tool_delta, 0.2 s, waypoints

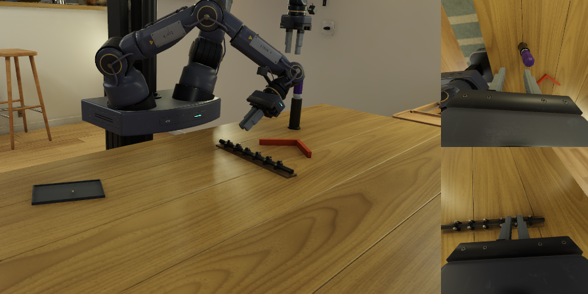R 90 314 1224, -62 63 -46, -60 -1 80, 11. L 267 115 1566, -1 100 0, 59 1 -81, 38. Base. Camera 397, 1 30 95, 100 -5 0

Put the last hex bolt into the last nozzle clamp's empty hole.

R499500499 L502500501500500500500 B500495500
